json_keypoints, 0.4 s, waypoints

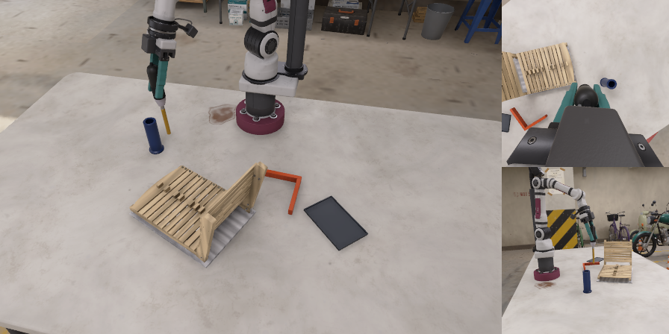R 286 -217 273, 25 -20 -95, -66 -75 -2, 31. Camera 993 191 765, -69 -16 -70, -22 98 -1
{"arm": {"points": [255.6, -193.1, 386.6, 303.1, -198.0, 273.6, 269.4, -236.3, 272.6]}}

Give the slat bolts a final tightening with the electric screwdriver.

{"arm": {"points": [301.2, -123.1, 350.5, 340.8, -131.5, 237.0, 331.2, -149.6, 236.9]}}
